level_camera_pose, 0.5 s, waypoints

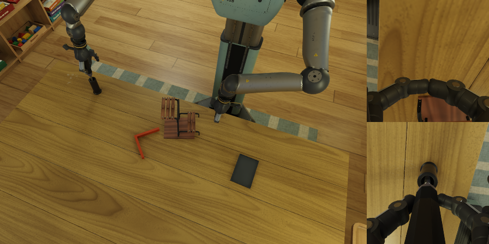R -489 961 932, -8 100 -2, 17 3 98, 22, tips 0 -22 144, 23 78 145, 0 17 145, -23 77 145. L 167 1070 710, -12 99 3, -19 1 -98, 0, tips 0 8 128, 23 -88 140, 0 -5 130, -23 -84 143. Base. Camera 1143, 0 85 53, 100 0 0
R378740483492600498517503598022t500500500i500500500m500500500r500500500 L542767427488599503481501402000t500500500i500500500m500500500r500500500 B500500500

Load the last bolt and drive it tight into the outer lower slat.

R385720479492600498517503598007t500521492m500472486 L542763425471595507481501402000t500496497i500497497m500502499r500501500
